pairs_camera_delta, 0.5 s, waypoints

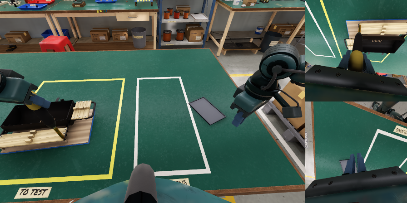R 269 62 465, -1 71 70, -84 38 -39, 9. L -326 5 420, 6 32 95, -99 -9 9, 35. Base. Camera 521, 0 -71 -71

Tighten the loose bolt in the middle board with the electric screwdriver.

R: position x=-1 y=+1 z=+1 rotation rx=-0.1 ry=+0.1 rz=+0.1 grip=+1 | L: position x=-3 y=-16 z=+0 rotation rx=-0.3 ry=+0.3 rz=+0.1 grip=-35 | base forward=+0 left=+0 turn_left=+0.0
